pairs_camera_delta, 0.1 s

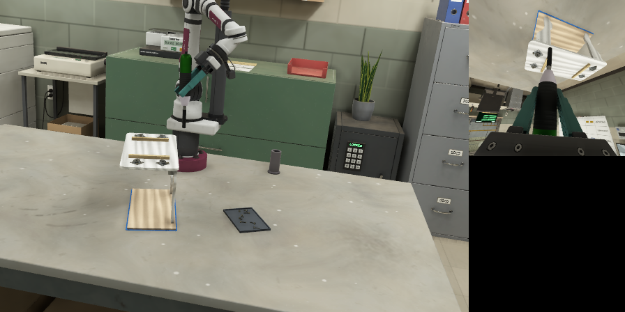R -161 -195 1550, -69 72 -8, 39 28 -88, 35. Camera 669, 9 -94 -32

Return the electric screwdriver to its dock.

position x=+54 y=+8 z=-2 rotation rx=+0.2 ry=-2.7 rz=-2.8 grip=-10
